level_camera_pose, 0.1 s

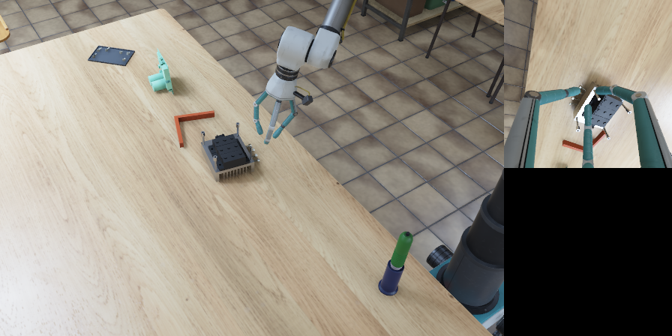R 57 1013 1108, -20 98 -8, -91 -21 -36, 34, tips 0 -23 200, 20 11 200, -20 12 199. Base. Camera 1141, 1 72 69, 100 -1 0
R514753527480598492409479464034t500500500i500500500m500500500 B500500500

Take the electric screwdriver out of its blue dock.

R522747516483598493409481463041t500496500i503502500m497502500
